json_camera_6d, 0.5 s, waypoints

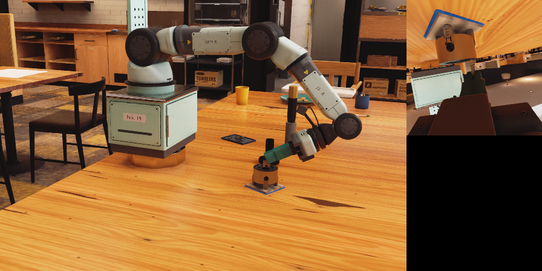R 185 60 1283, -91 38 17, -6 27 -96, 4. Camera 498, 1 -96 -27
{"arm": {"position": [0.185, 0.060, 1.283], "rotation": [0.413, 0.884, 0.217, -0.063, 0.266, -0.962], "gripper": 0.004}}

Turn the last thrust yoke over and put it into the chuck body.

{"arm": {"position": [0.185, 0.063, 1.284], "rotation": [0.415, 0.884, 0.217, -0.063, 0.265, -0.962], "gripper": 0.000}}
